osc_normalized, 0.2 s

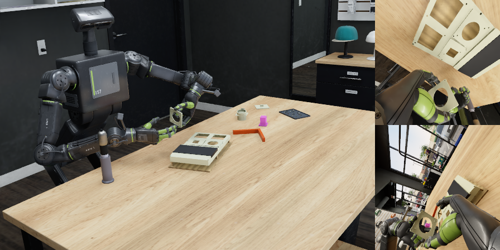R 440 26 144, 7 98 18, 97 -3 -24, 87, tips 15 -4 125, 23 98 125, 7 97 126, -10 40 66, -21 39 60. L 441 99 152, -6 -99 -16, 23 -17 96, 70, tips 15 0 124, 24 -85 125, 6 -85 125, -10 -42 59, -21 -41 54. Base. Camera 1673 -1228 731, -63 71 -32, 76 65 -6

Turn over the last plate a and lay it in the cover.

[-0.005, -0.013, 0.018, -0.013, -0.002, 0.000, -0.80, 0.000, 0.000, 0.000, 0.000, 0.000, 0.000, 0.000, 0.000, 0.000, 0.000, 0.000, 0.000, 0.000, 0.000, 0.000, 0.005, 0.007, -0.002, 0.010, -0.018, -0.014, -0.15, 0.000, 0.000, 0.000, 0.000, 0.000, 0.000, 0.000, 0.000, 0.000, 0.000, 0.000, 0.000, 0.000, 0.000, 0.000, 0.000, 0.000, 0.000]
